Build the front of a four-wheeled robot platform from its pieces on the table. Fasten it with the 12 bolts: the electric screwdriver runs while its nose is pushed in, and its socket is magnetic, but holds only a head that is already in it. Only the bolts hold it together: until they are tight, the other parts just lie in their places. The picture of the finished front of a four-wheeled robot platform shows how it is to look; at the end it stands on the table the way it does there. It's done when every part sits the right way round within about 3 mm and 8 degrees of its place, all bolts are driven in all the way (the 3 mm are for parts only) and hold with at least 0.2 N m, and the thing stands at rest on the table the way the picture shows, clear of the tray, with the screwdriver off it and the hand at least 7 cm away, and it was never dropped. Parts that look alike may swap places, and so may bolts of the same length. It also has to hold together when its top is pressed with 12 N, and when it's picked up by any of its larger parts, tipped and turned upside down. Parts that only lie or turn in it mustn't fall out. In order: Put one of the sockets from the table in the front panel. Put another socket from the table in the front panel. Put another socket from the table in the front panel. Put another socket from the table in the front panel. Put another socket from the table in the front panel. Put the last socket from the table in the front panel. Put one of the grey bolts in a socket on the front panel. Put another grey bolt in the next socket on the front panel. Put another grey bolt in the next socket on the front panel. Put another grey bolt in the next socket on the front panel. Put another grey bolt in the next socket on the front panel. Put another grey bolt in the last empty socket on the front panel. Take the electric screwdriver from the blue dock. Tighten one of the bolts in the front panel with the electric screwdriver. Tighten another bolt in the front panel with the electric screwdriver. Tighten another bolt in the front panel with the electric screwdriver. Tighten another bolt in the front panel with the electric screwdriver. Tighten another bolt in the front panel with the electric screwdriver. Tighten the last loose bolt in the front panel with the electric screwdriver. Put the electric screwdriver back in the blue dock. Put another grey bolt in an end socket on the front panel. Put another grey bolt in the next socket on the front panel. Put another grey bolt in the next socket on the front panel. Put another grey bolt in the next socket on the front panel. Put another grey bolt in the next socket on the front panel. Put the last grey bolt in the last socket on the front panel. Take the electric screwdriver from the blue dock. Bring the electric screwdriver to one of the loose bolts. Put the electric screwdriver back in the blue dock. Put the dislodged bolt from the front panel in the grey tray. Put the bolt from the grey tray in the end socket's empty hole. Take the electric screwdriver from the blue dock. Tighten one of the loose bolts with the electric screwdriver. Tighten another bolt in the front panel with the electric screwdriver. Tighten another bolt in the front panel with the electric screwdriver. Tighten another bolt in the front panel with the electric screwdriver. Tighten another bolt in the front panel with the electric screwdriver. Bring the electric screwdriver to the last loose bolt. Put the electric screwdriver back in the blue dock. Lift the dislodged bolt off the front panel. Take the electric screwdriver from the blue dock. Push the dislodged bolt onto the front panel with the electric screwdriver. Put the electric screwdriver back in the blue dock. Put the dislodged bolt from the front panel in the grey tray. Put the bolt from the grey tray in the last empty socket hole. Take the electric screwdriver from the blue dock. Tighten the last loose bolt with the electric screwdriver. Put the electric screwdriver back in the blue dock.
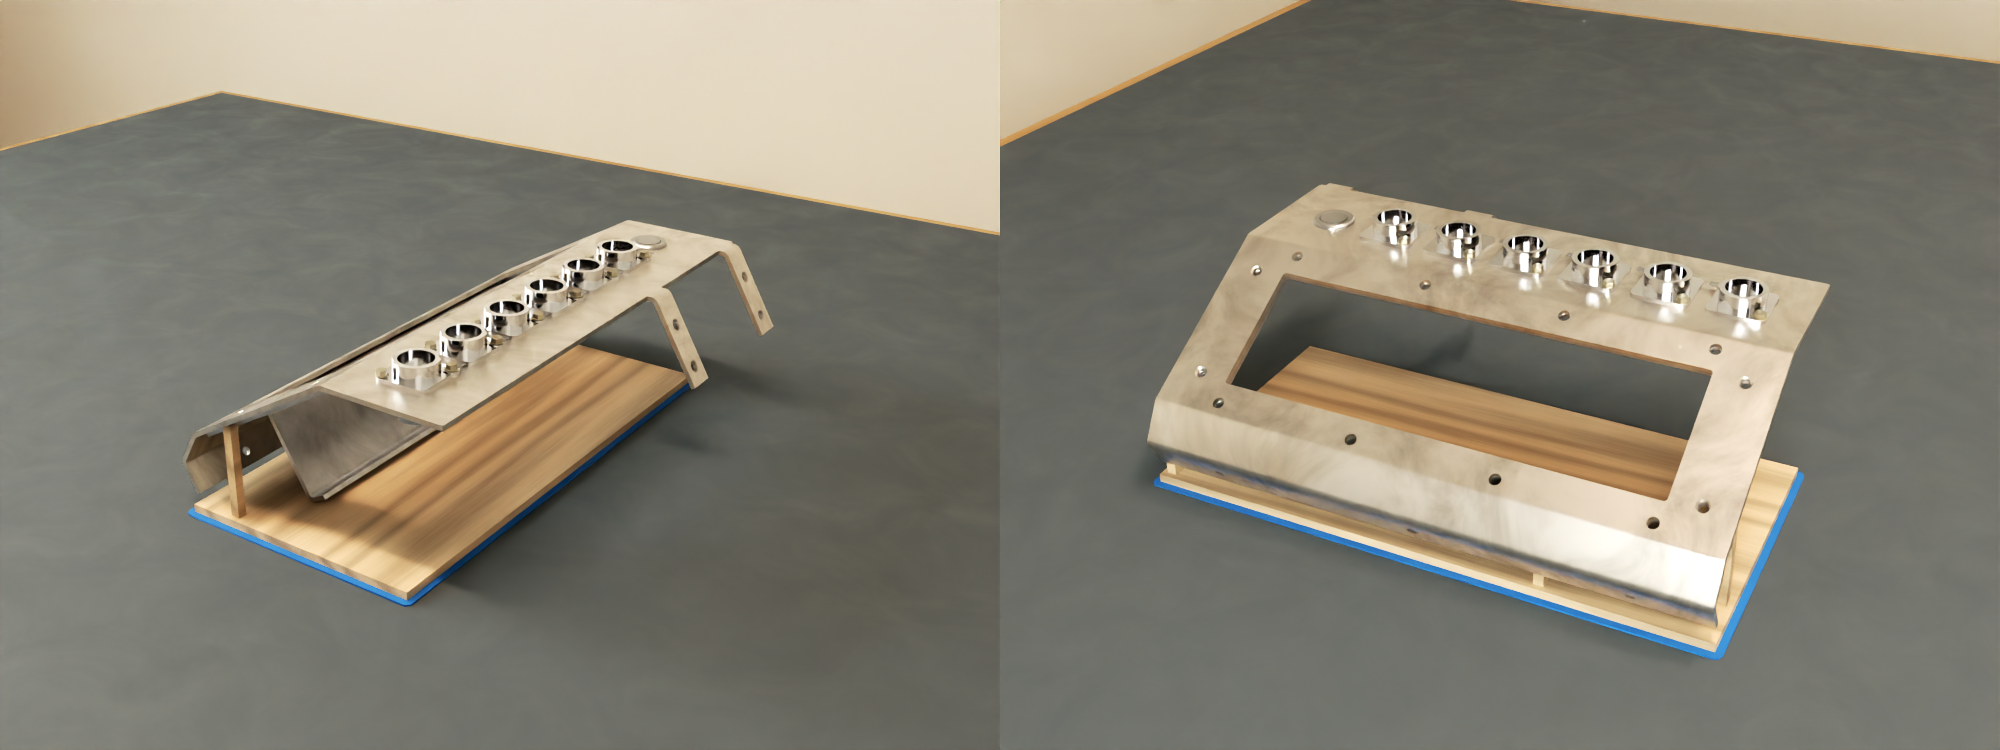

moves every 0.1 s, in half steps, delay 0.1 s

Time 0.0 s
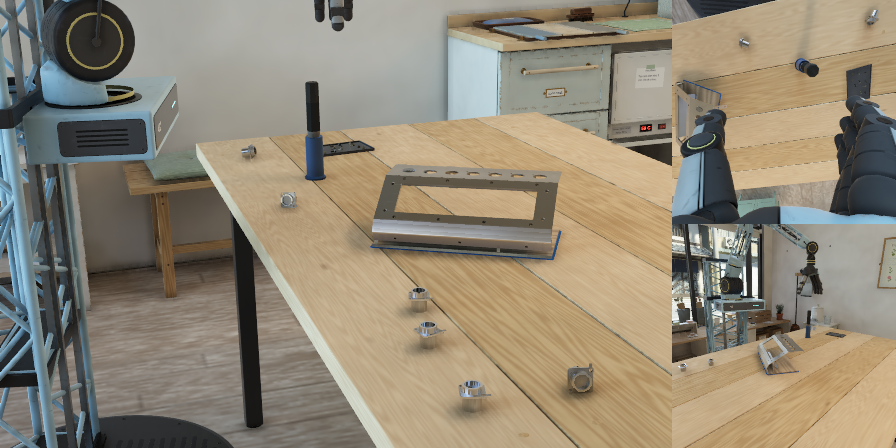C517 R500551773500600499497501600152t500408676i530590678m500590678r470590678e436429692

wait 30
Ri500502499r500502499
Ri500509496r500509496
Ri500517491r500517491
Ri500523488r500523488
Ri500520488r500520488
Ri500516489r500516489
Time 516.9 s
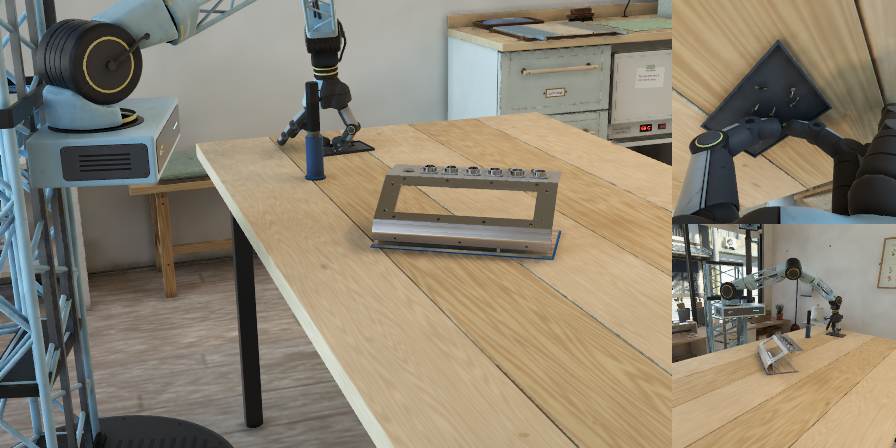C517 R495639859504599511409499542006t500484658i530624657m500513660r470623658e480514750

Rr500502498
Rr500503497
hold
hold
Rr500504496
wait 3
Rt500501500m500499500r500503497
Rt500504500m500496500
Rt500505500
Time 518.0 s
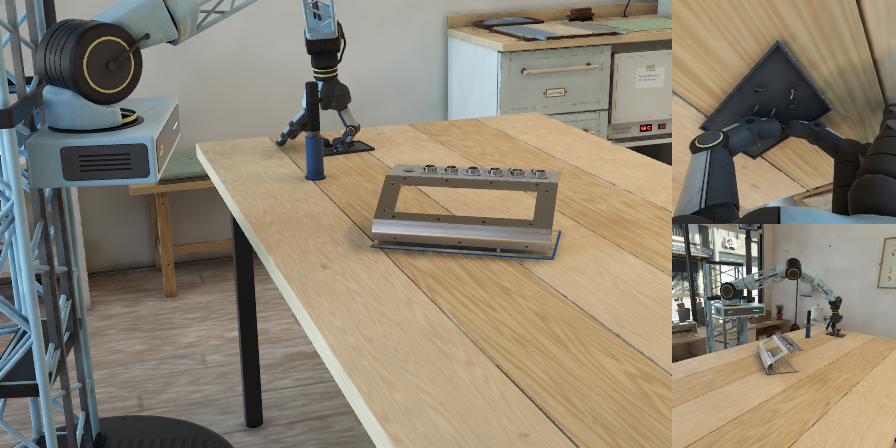C517 R495640858504599511409499542006t500484658i530625657m500513660r470622659e480514751

Rm500495500r500503497
Rt500501500m500499500
Rt500500499i500498502m500498499r500502498
Ri500494505r500500499
Rt500501499i500493506m500497498r500499500
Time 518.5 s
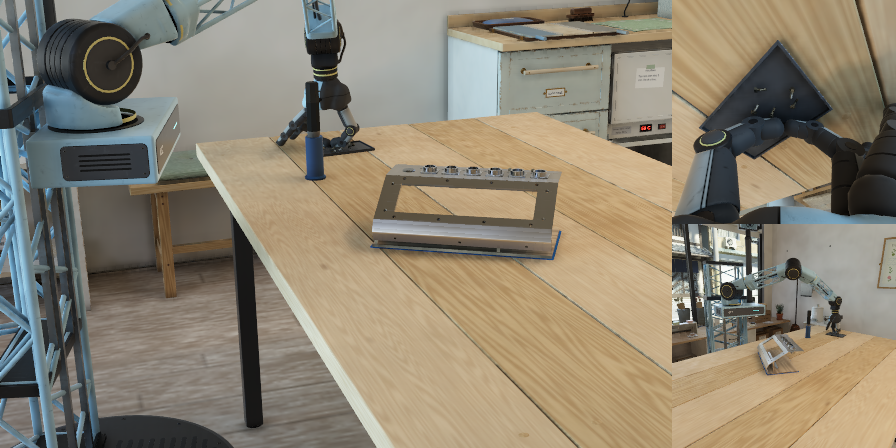C517 R495640858504599511409499542000t500487658i530625657m500510660r470621661e480514750

R500500500i500493505m500498499
Ri500495504r500502498
Ri500496503
Rr500504497
hold
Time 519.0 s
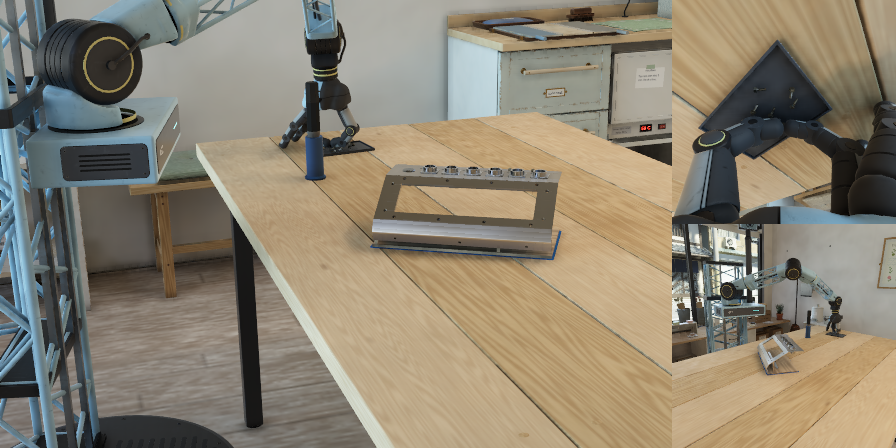C517 R495640859504599511409499542000t500487658i530617663m500510660r470614666e480514751

hold
hold
hold
Ri500497502
R500496500500494500500
R500488500496488502500
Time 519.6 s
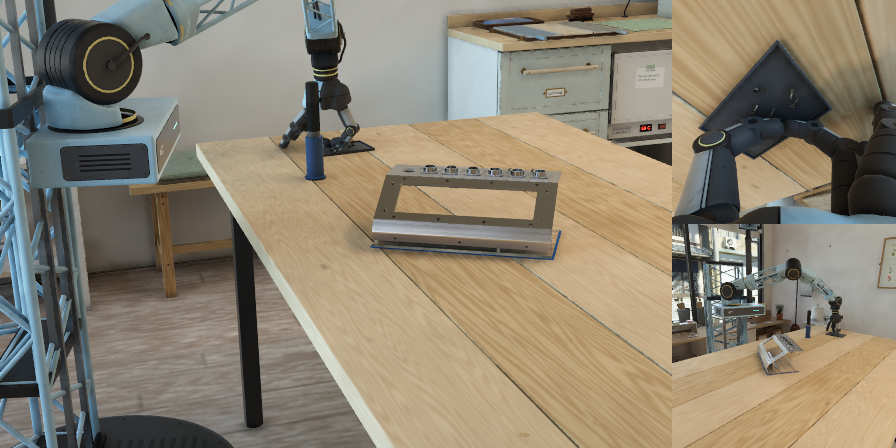C517 R495640859503599511409498541000t500487658i530616664m500510660r470618663e481514750

R500484500489474507500
R497486503480454512500
R496488502474440512500
R489492501468432510500
R483494499464430506500
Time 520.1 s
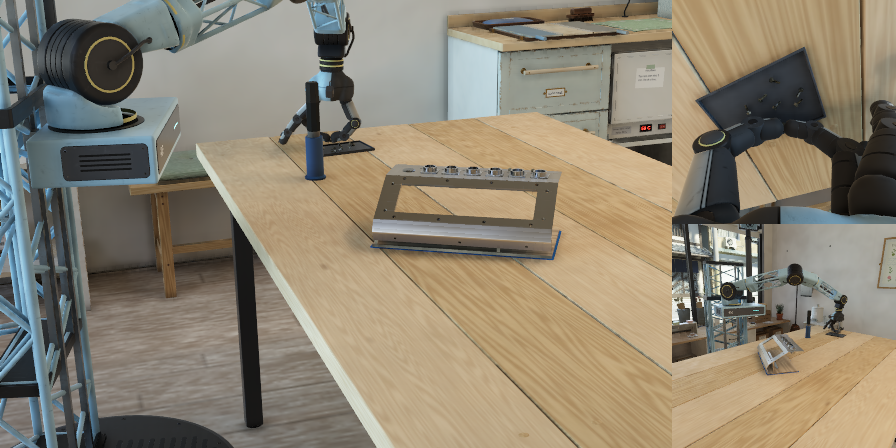C517 R495636858494600495400495504000t500487658i530614665m500510660r470618663e481523754

R479502500466438503500
R482506500474454499500
R487510500486474498500
R492510501
R496508502
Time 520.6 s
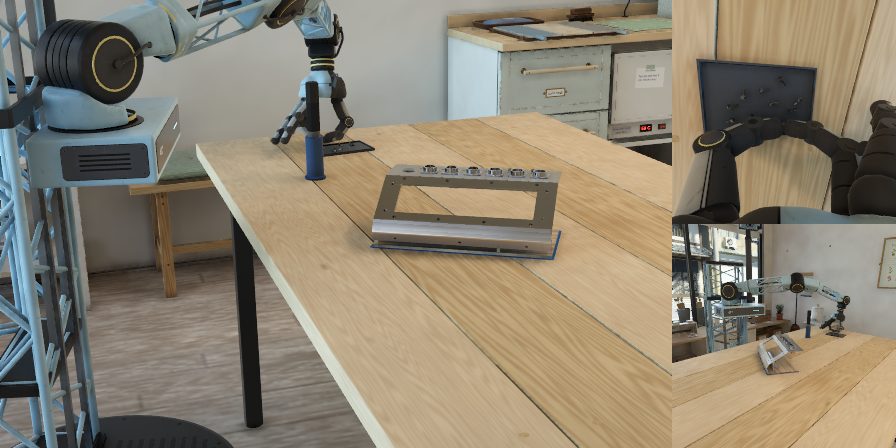C517 R491637858499596472407489465000t500487658i530614665m500510660r470618663e469537768

hold
hold
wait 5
R500500500i500499501m500497499
R499502502i500498502r500499501
R499504502i500497502
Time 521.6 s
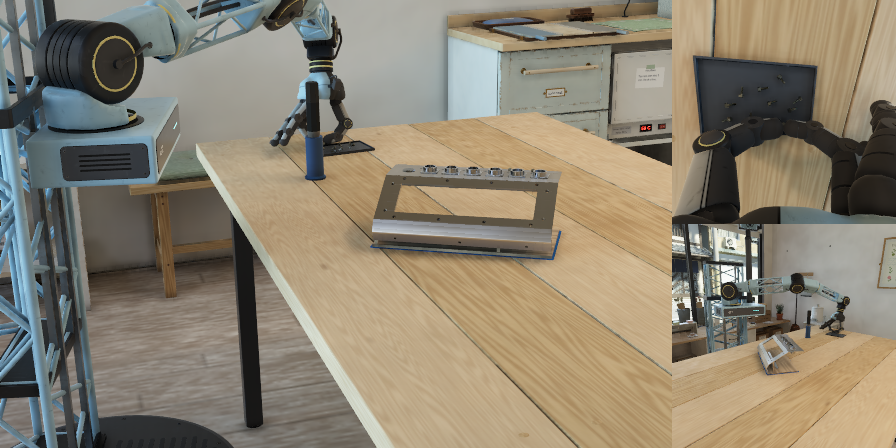C517 R491638858500596472407489465000t500487658i530614665m500510660r470618663e468538769

R497502503m500497498
R497500503i500498501r500499501
R497500503
R499500502
R499500502
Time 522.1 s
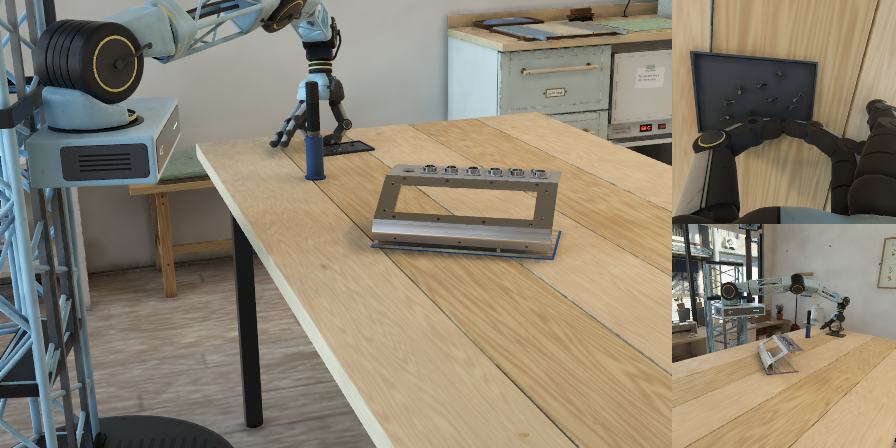C517 R490639859499596471407489465000t500487658i530611667m500510660r470617663e467539770

R499498502
R497498503
hold
R497498500
R497498500
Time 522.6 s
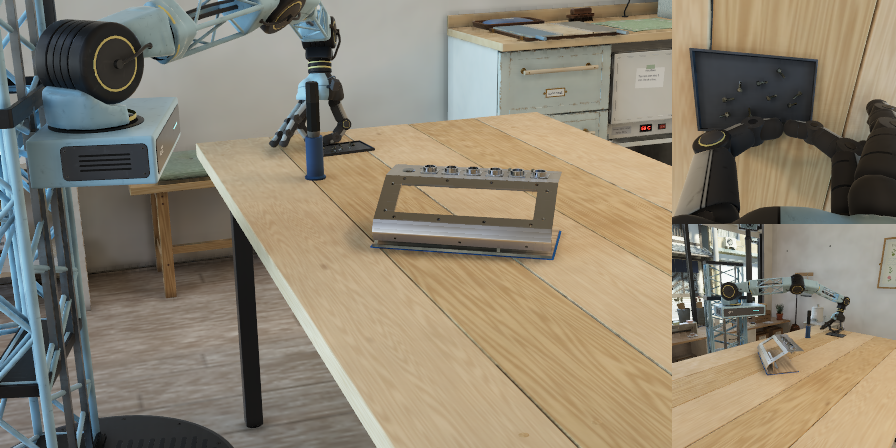C517 R490638860499596471407489465000t500487658i530611667m500510660r470617664e466539771

R497498503
R497498503
hold
R499498502
hold
